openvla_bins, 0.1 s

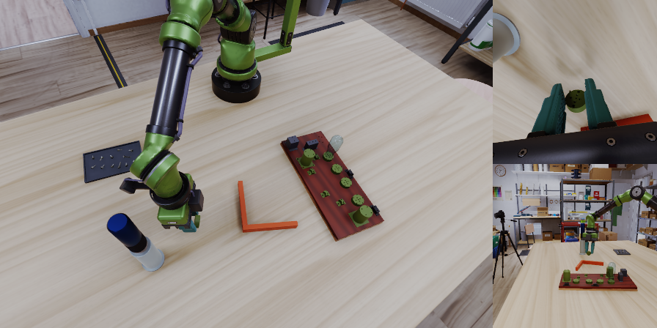R -126 125 564, 6 57 82, 1 -82 57, 28. Camera 588, 7 -56 -83

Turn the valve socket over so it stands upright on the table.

126 125 128 128 104 135 0
